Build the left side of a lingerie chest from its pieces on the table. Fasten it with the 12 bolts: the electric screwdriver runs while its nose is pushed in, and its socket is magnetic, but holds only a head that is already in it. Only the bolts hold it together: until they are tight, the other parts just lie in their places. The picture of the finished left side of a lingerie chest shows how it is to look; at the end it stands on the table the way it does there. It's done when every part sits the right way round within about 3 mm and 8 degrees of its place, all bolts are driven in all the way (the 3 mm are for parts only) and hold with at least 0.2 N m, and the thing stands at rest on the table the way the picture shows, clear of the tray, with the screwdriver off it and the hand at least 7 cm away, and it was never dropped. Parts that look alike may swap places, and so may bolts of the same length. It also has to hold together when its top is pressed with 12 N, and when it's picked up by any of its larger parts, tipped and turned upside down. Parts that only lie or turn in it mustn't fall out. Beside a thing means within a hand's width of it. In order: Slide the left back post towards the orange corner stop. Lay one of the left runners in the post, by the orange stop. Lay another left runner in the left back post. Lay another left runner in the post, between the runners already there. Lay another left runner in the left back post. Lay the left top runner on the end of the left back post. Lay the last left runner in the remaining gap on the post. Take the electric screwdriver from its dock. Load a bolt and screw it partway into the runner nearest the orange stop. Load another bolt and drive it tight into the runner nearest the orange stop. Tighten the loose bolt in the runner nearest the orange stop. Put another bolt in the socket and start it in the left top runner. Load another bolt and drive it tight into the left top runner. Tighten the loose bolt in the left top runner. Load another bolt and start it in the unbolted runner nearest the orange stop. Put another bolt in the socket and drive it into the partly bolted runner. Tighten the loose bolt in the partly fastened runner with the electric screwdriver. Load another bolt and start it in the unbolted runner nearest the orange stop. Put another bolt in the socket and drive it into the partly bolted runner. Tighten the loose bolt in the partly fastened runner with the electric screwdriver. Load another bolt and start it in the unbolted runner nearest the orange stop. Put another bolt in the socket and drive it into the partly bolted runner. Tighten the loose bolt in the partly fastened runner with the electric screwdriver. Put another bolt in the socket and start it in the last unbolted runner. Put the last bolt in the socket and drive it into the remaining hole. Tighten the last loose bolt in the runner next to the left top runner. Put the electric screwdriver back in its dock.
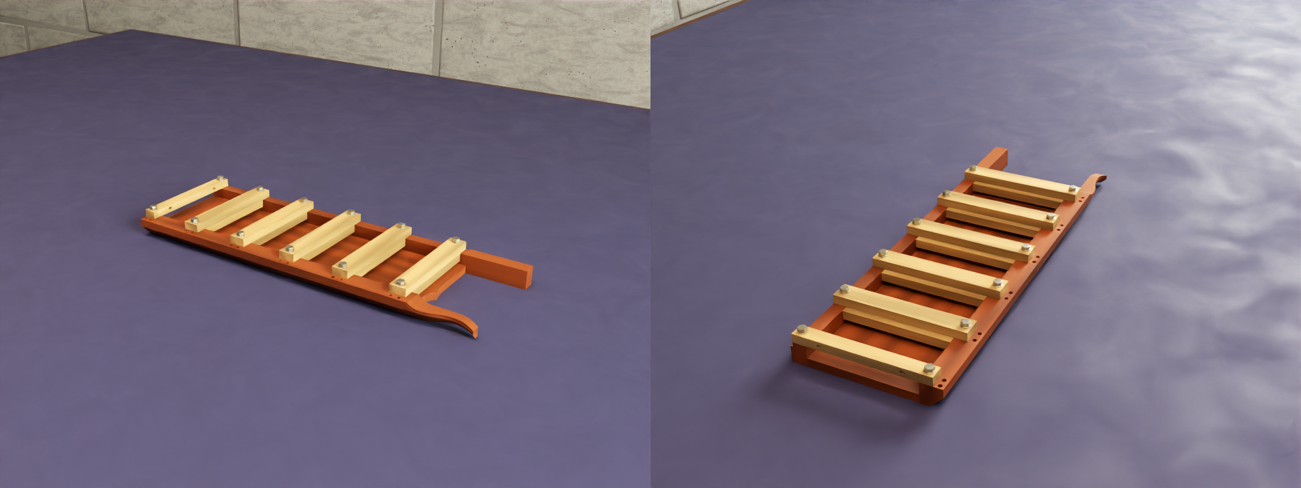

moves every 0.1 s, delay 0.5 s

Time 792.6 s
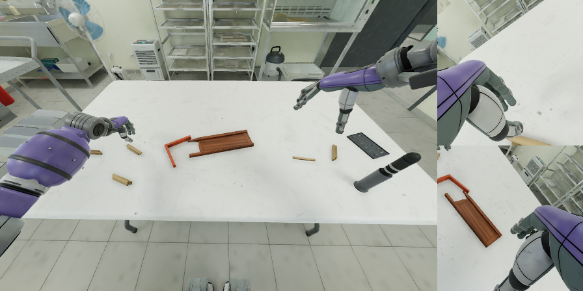C550 R560567323500600501442500582096t515488623i521606624m504606625r487607622e612554253 L397623357498599513515513402025t515474625i520433625m504433626r487433622e390578252 E500550

B503543501
B503543501
B503544501
B503544501
B502543501
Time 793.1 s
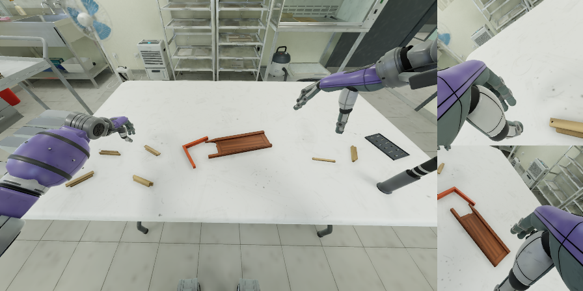C550 R563561324500600501443500582096t515488623i521606624m504606625r487607622e613549253 L401617360498599513513513402025t515474625i520433625m504433626r487433622e391573256 E500550

B502543501
B503544501
B503544501
B503543501
B503543501
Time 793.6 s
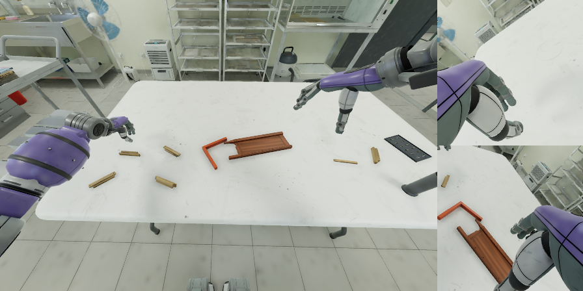C550 R561560327500600501443500582096t515488623i521606624m504606625r487607622e613548255 L399616362498599513513513402025t515474625i520433625m504433626r487433622e390572258 E500550

B503544501
B502544501
B502544500
B503543500
B503542501
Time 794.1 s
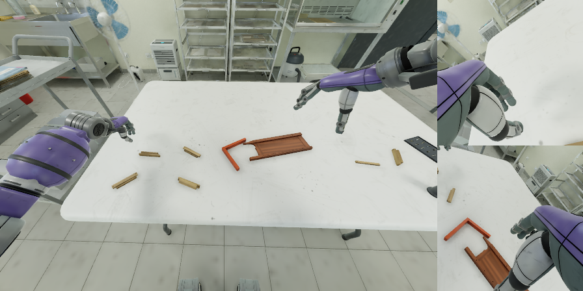C551 R560561324500600501444500583096t515488623i521606624m504606625r487607622e611548252 L398617360498599513513513402025t515474625i520433625m504433626r487433622e388572256 E500550

B503542501
B502542501
B502542501
B502541501
B503540501
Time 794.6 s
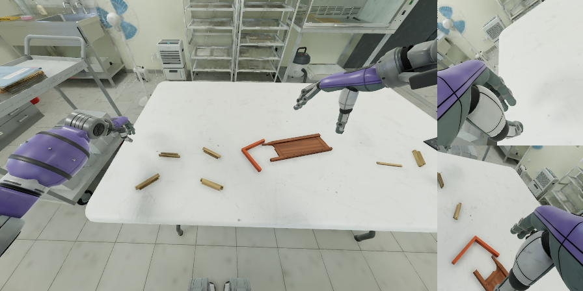C550 R562560327500600501443500582096t515488623i521606624m504606625r487607622e616548256 L400616363498599513514513402025t515474625i520433625m504433626r487433622e394572259 E500550

B503541501
B503540501
B502539501
B502539501
B502538501
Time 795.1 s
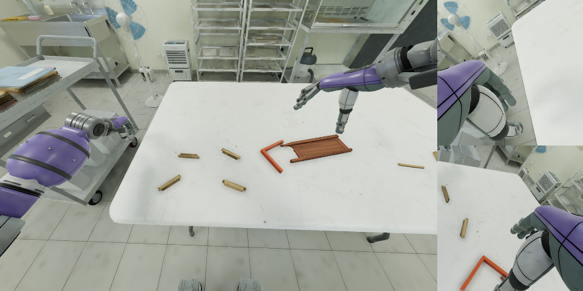C550 R558558330500600501443500582096t515488623i521606624m504606625r487607622e610546258 L396614365498599513514513402025t515474625i520433625m504433626r487433622e387570261 E500550

B503538500
B503537500
B502536501
B502535501
B502534501
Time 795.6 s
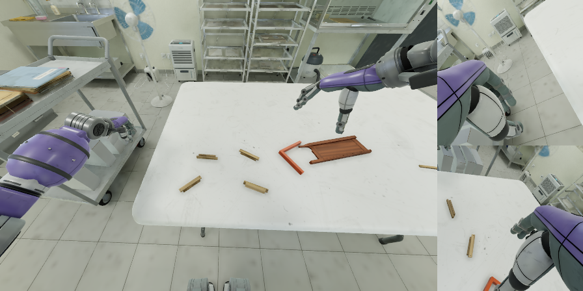C550 R564562328500600501443500582096t515488623i521606624m504606625r487607622e618550257 L401618361498599513514513402025t515474625i520433625m504433626r487433622e395574257 E500550

B502533500
B502533501
B502532501
B502531501
B502530500
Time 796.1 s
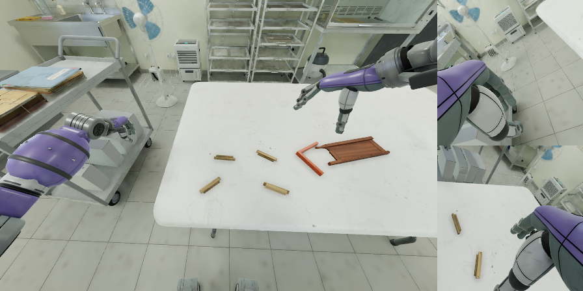C550 R561559325500600501444500583096t515488623i521606624m504606625r487607622e612546253 L399615361498599513513513402025t515474625i520433625m504433626r487433622e390570257 E500550

B502529500
B502528501
B502527501
B501527501
B501526500
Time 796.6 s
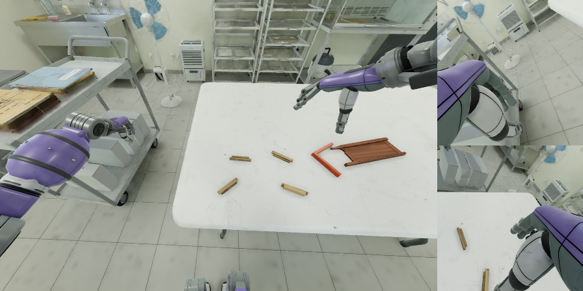C550 R563562326500600501444500583096t515488623i521606624m504606625r487607622e616550254 L401618363498599513513513402025t515474625i520433625m504433626r487433622e393574259 E500550

B502524500
B502523500
B501522501
B501521501
B501520501
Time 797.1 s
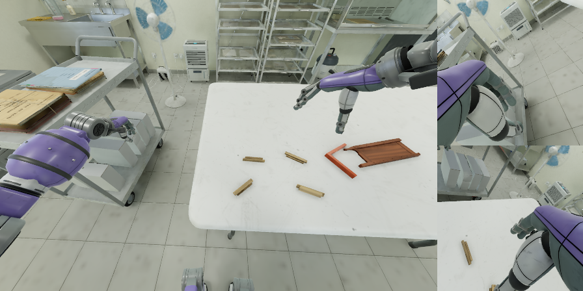C550 R562561328500600501443500582096t515488623i521606624m504606625r487607622e614548257 L400616362498599513514513402025t515474625i520433625m504433626r487433622e392572258 E500550

B501519500
B501518500
B501517500
B501515500
B501514500
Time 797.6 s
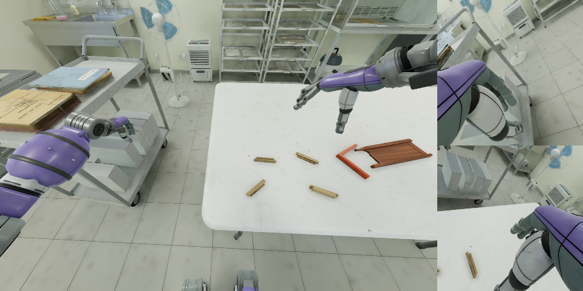C550 R564559326500600501444500583096t515488623i521606624m504606625r487607622e616547255 L402615362498599513513513402025t515474625i520433625m504433626r487433622e394571258 E500550

B501513500
B501511501
B501510501
B501509500
B500508500
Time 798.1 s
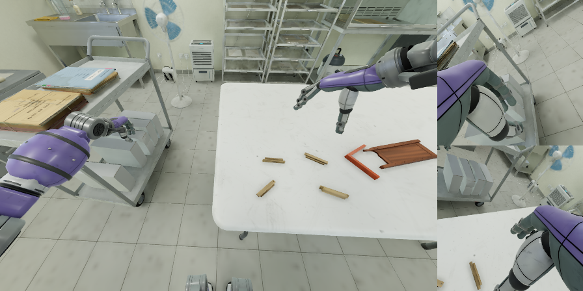C550 R563565324500600501443500582096t515488623i521606624m504606625r487607622e616553252 L401621359498599513513513402025t515474625i520433625m504433626r487433622e393577255 E500550

B500507500
B500505500
B501504500
hold
B500501500
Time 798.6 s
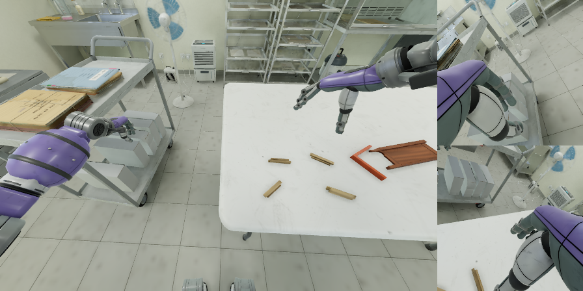C550 R564562319500600501444500583096t515488623i521606624m504606625r487607622e616549247 L403618357498599513512513402025t515474625i520433625m504433626r487433622e394573253 E500550

hold
hold
hold
hold
hold
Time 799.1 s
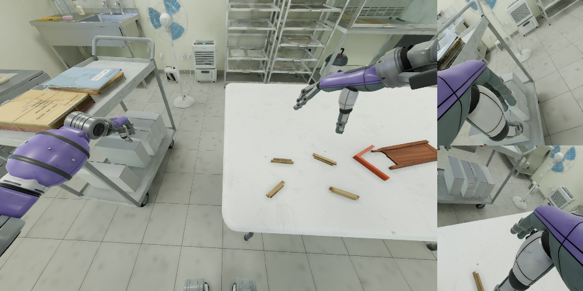C550 R567562322500600501444500583096t515488623i521606624m504606625r487607622e620549251 L405618358498599513513513402025t515474625i520433625m504433626r487433622e398573254 E500550

hold
hold
hold
hold
hold
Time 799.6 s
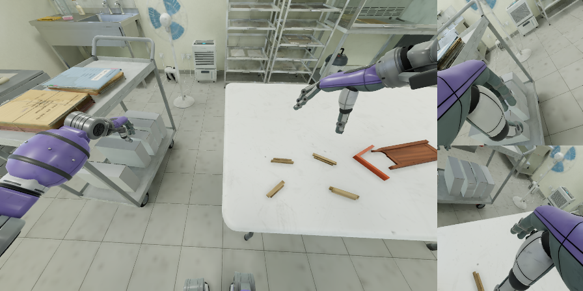C550 R567562322500600501444500583096t515488623i521606624m504606625r487607622e620549250 L405618358498599513513513402025t515474625i520433625m504433626r487433622e398573254 E500550

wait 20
Ri499500500m500490500r500496501
Ri497500500m500466493r500476499
Ri495500500m501445471r501442481
Ri495500500m502450457r502440455
Rm502472461r503460449
Rm501491479
Rm501498492
Rm500499494r500500495
Rr500501496
Rm500500497r500501497
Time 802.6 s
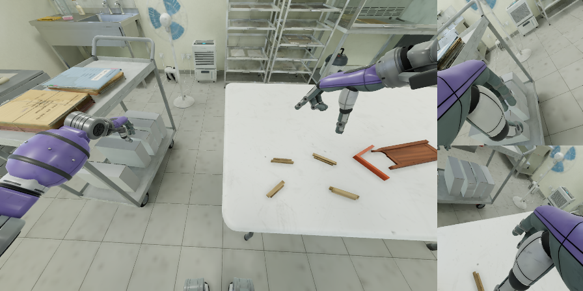C550 R567562322500600501444500583073t515488623i516605624m505548591r489544592e620549251 L405618358498599513513513402025t515474625i520433625m504433626r487433622e398573254 E500550

hold
hold
hold
hold
hold
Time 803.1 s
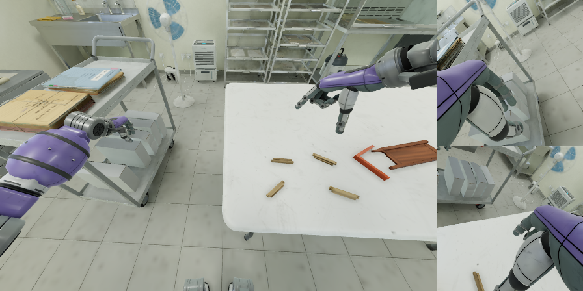C550 R567562322500600501444500583072t515488623i515606624m506543574r490540566e620549251 L405618358498599513513513402025t515474625i520433625m504433626r487433622e398573254 E500550

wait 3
Rt500502501i500494502
R506506501500503500500t500507502i500487502
R513514503500506499500t500512501i500483498
R520523505500510499500t500513501i500488496
R524530507500513499500t500510500i500491489
R528535509500516499500i501490484
R529535511500517499500i501489487
R530535512500518499500t500500497i501490493
R531534512501519499500t500504493i501491498
R530533511501518499500t501510486i501495500
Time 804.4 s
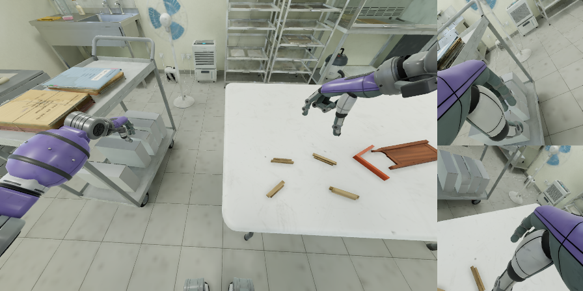C550 R572567323501600501450500587053t515497624i515588623m506543574r490540566e622549247 L405618358498599513513513402025t515474625i520433625m504433626r487433622e398573254 E500550

R529532510501518499500t501511484i501497500
R529533510501518499500t501510487i500499500
R529534510501519499500t501509494
R530534509501519499500t501507498
R530534509502518499500t500502499i501495498m500500499r500500499
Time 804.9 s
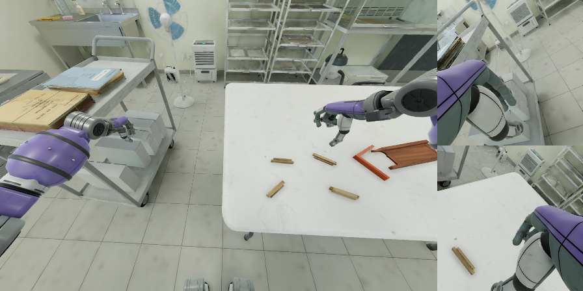C550 R587585329503600500479501598038t515505623i517572608m506543574r490540566e624550239 L405618358498599513513513402025t515474625i520433625m504433626r487433622e398573254 E500550

R529535508502518499500t500507498i502489496m500500497r500500497
R527537507502519500500t501515495i503483492
R524537506502518501500t500499501i499504502m500500501r500500501
R522537505502517501500t500497502
R518535504502515500500
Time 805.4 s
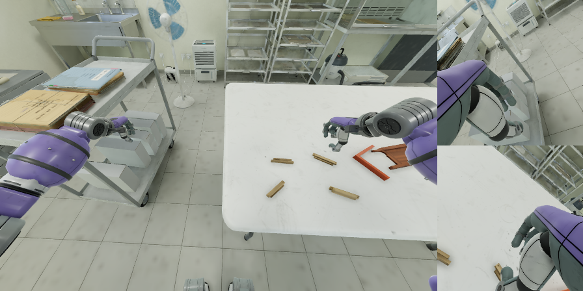C550 R604604334503600500515500599019t517522607i517569608m506543574r490540566e622558238 L405618358498599513513513402025t515474625i520433625m504433626r487433622e398573254 E500550

R514533503501513500500
R509528502501509500500
R505521502501506500500
R502513500
hold
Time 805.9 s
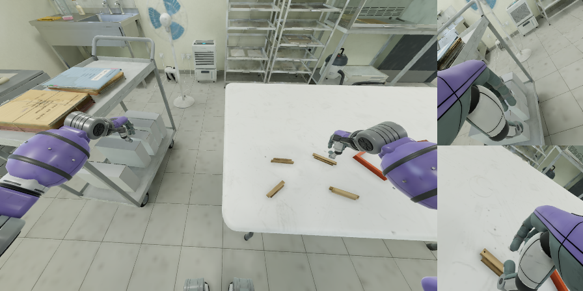C550 R618622337502600502544497590015t517525606i517567607m506543574r490540565e616569240 L405618358498599513513513402025t515474625i520433625m504433626r487433622e398573254 E500550

R499501500
hold
hold
hold
hold
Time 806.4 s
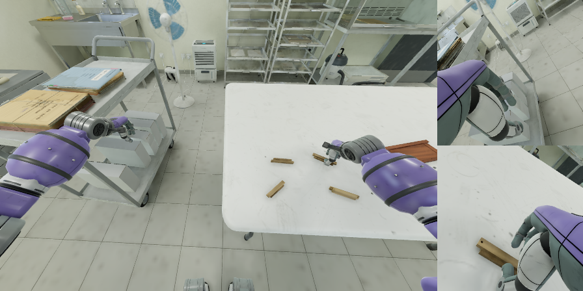C550 R621634338502600503555496584016t517525607i517569608m506543574r490540566e612574241 L405618358498599513513513402025t515474625i520433625m504433626r487433622e398573254 E500550

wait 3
R500501500
R500505501500500501500
R500510502500501501500
R501510501
R501508500
R500506499
R499505499
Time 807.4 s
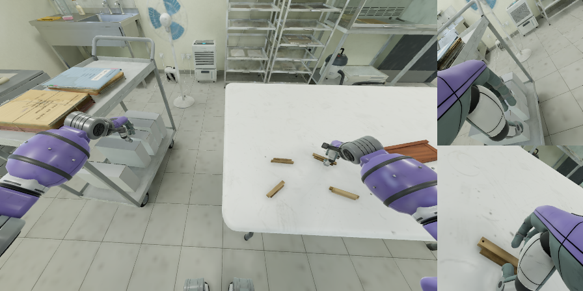C550 R621634338502600503555496584016t517525607i517569608m506543574r490540566e612574241 L405618358498599513513513402025t515474625i520433625m504433626r487433622e398573254 E500550

hold
hold
hold
hold
hold
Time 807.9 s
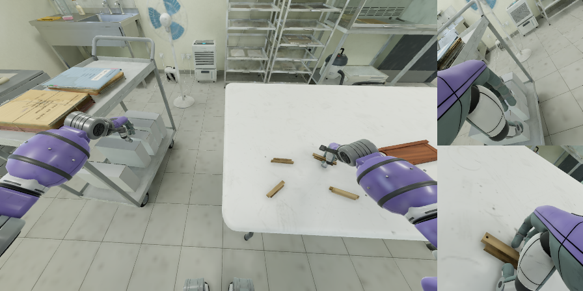C550 R621638338502600503556497583016t517525607i517569608m506543574r490540566e610576242 L405618358498599513513513402025t515474625i520433625m504433626r487433622e398573254 E500550

hold
R500501501
R500502501
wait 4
Rt500501500i500499500
Rt501505500i501495500
hold
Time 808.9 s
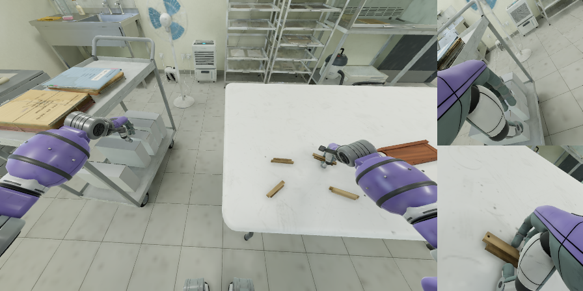C550 R621639339502600503555497583016t517525606i517569608m506543574r490540566e610576242 L405618358498599513513513402025t515474625i520433625m504433626r487433622e398573254 E500550

Ri501495500
Ri500495500
Rt500502500i500495500
Rt500502500i500495500
Rt500499500i500499500
R500500499t500501499i500498498m500500499r500500499
Rt501504498i501496497m500500497r500500497
R500499500t501505498i501495497
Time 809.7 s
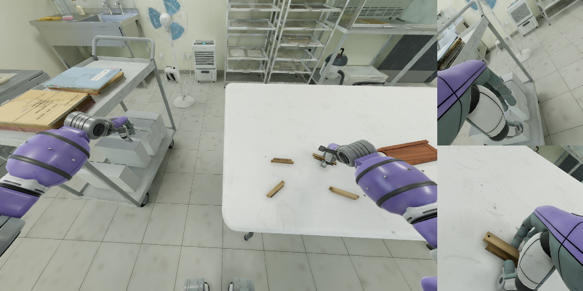C550 R621639339502600503556497583008t517530606i518561608m506543574r490540566e610576242 L405618358498599513513513402025t515474625i520433625m504433626r487433622e398573254 E500550

Rm500500497r500500497
Rt500505498i501493498m500500497r500500497
R501498500m500500497
R500497500i501493497m500500497r500500497
R500495500m500500497r500501497
R500494500m500500497
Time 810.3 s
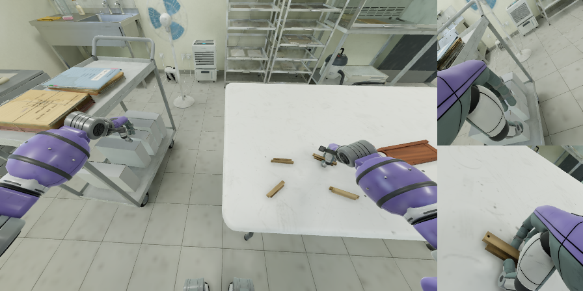C550 R621639338502600503556497583006t518531606i518560607m506543571r490540563e610576242 L405618358498599513513513402025t515474625i520433625m504433626r487433622e398573254 E500550

R501492500m500500497r500501498e505493500
R500490500m500500497r500501498
R500491500t499505497m500501498
Rr500501499
R500499500m500501499r500501499
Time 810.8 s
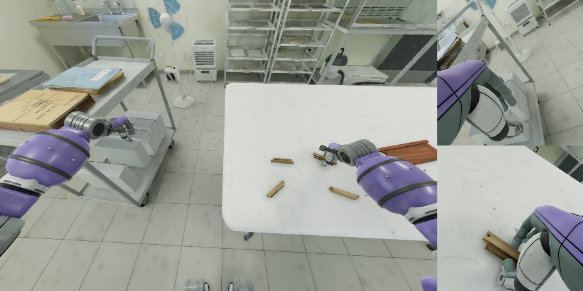C550 R621637338502600503556497583006t518531607i518560608m507544567r490541559e611575242 L405618358498599513513513402025t515474625i520433625m504433626r487433622e398573254 E500550

hold
hold
hold
hold
hold
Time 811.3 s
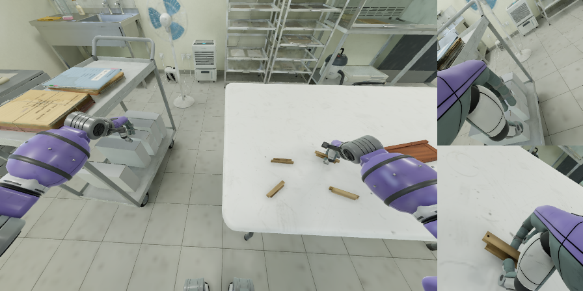C550 R621634338502600503556497583006t518531607i518560608m507544563r490542556e612573242 L405618358498599513513513402025t515474625i520433625m504433626r487433622e398573254 E500550

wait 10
R500491500
R500473500
R500467500
R500479500
hold
R500500500
hold
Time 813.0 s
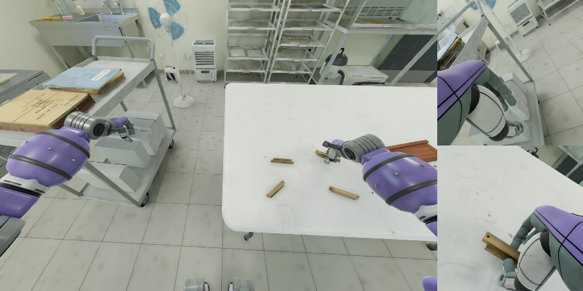C550 R621629338502600503556497583006t518531607i518560608m506545563r490543556e613572241 L405618358498599513513513402025t515474625i520433625m504433626r487433622e398573254 E500550

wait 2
B500498500
B500495500
B500492500
B500490500
B500487500
B500485500
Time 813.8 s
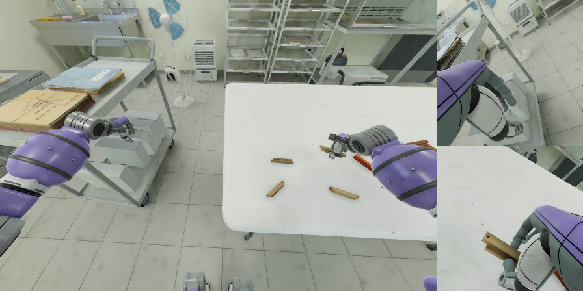C550 R621624338502600503556497583006t518531607i518560608m506545563r490543556e615569241 L405618358498599513513513402025t515474625i520433625m504433626r487433622e398573254 E500550

B500483500
B499481500
B499478500
B500476500
B500474500
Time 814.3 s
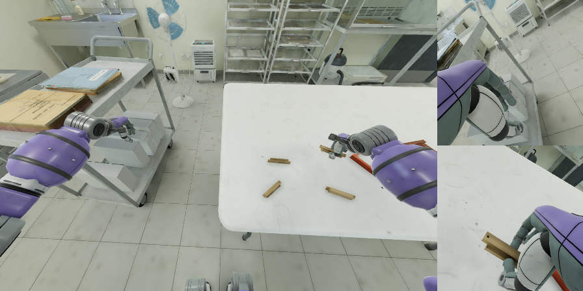C550 R620624335502600503556497583006t518531607i518560608m506545563r490543556e614569238 L405618357498599513512513402025t515474625i520433625m504433626r487433622e397573252 E500550

B500473500
B500471500
B500469500
B499467500
B499465499
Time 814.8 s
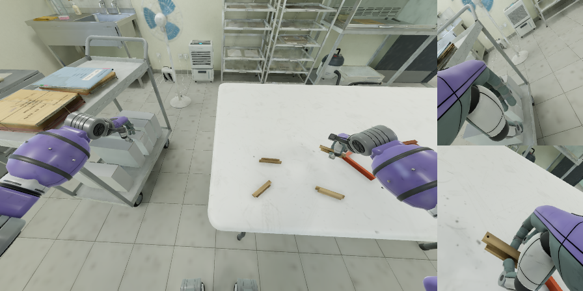C550 R621624343502600503555497583006t518531607i518560608m506545563r490543556e616569246 L405618361498599513514513402025t515474625i520433625m504433626r487433622e400573257 E500550

B499464499
B500462500
B500462500
B500460500
Rt499505496 B499460500
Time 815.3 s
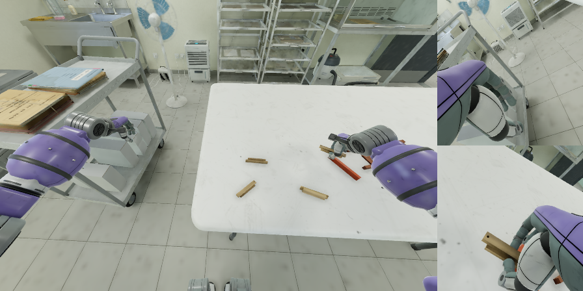C550 R619624343502600503556497583006t518531607i518560608m506545563r490543556e613570245 L404618363498599513513513402025t515474625i520433625m504433626r487433622e396574259 E500550

B499459500
B499458500
B500458500
B500458500
B500458500
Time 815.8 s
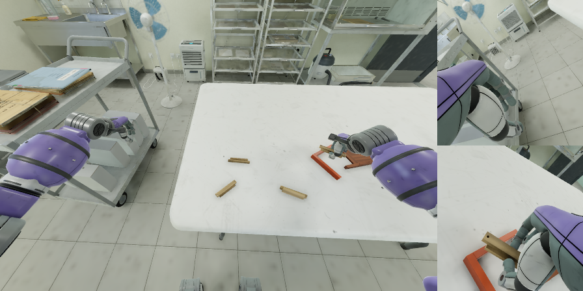C551 R622626341502600503555497584006t518531607i518560608m506545563r490543556e619572244 L407620359498599513514513402025t515474625i520433625m504433626r487433622e402575255 E500550

B499458500
B499457500
B499458499
B500458499
B500460500
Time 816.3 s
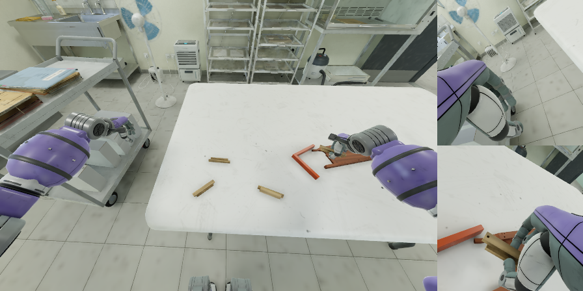C550 R624624345502600503555497584006t517532606i518561608m506545563r490543556e621569248 L408618363498599513514513402025t515474625i520433625m504433626r487433622e404573259 E500550

B500460500
B499461500
B499461500
B499463500
B500465500
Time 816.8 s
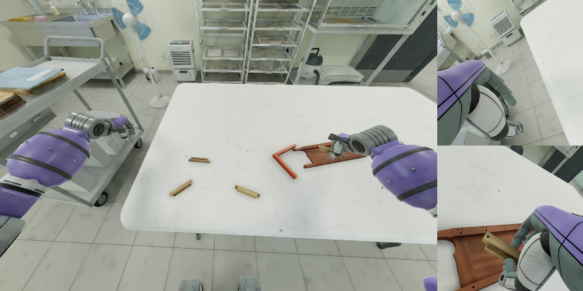C550 R625624341502600503556497583006t517532606i518561608m506545563r490543556e619570243 L409618360498599513513513402025t515474625i520433625m504433626r487433622e402574256 E500550

B500465500
B500467500
B500469500
B500471500
B499473500
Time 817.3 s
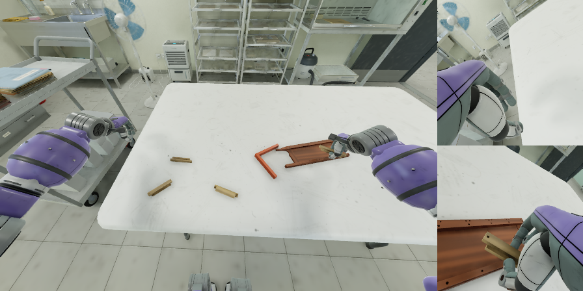C550 R625623343502600503556497583006t517532606i518561608m506545563r490543556e620569246 L409617362498599513513513402025t515474625i520433625m504433626r487433622e403572258 E500550

B499475500
B500477500
B500479500
B500481500
B500484500
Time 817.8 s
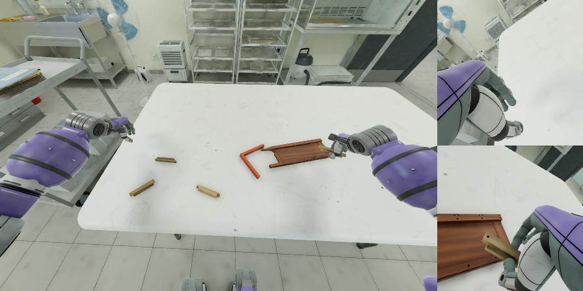C550 R620624344502600503555497584006t517532606i518561608m506545563r490543556e616569247 L404618362498599513514513402025t515474625i520433625m504433626r487433622e399573258 E500550

Rt500504497 B500486500
B500489500
B500491500
B500494499
B500496500
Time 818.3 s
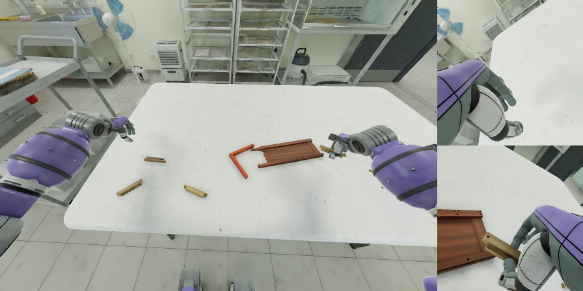C550 R623622349502600503554497584006t517532606i518561608m506545563r490543556e619568251 L407617365498599513515513402025t515474625i520433625m504433626r487433622e402572260 E500550

hold
hold
hold
hold
hold
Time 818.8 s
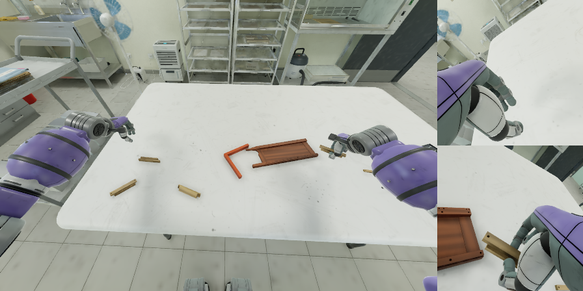C550 R618623342502600503556497583006t518532606i518561608m506545563r490543556e611569245 L402617364498599513513513402025t515474625i520433625m504433626r487433622e394572259 E500550

hold
hold
hold
Rt499504497
hold
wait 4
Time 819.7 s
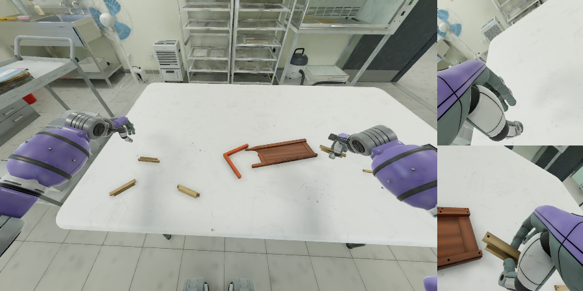C550 R617620342502600503555497583006t518532606i518561608m506545563r490543556e611566245 L401614361498599513514513402025t515474625i520433625m504433626r487433622e394570257 E500550

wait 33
R500499500
R499494500500498500500t500503498i501493497
R499487500500495500500i501494497
R497483500500490500500t500502498
R495483501500485499500
R490487502500482499500m500500501r500500501
R486490502501481500500i501495498
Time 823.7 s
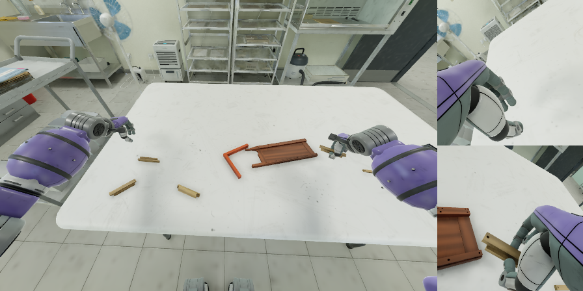C550 R616619342502600503555497584006t517532606i518561608m506545563r490543556e611565245 L401614361498599513514513402025t515474625i520433625m504433626r487433622e394570257 E500550

R483492502501481500500
R481493501500481500500m500500501
R479495502500481499500r500499501
R478496502501480499500t499501499m500500501
R478498502501480500500
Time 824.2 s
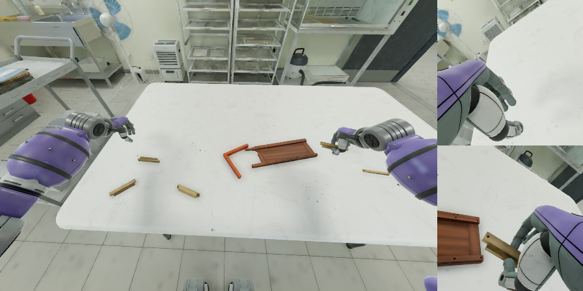C550 R612612343502600504531496595006t518532606i518561608m506545563r490543556e615560243 L401614361498599513514513402025t515474625i520433625m504433626r487433622e394570257 E500550

R479498502500481500500
R478499502500481500500
R476501502500480500500t500502498
R475500502500480499500
R475500501500480499500
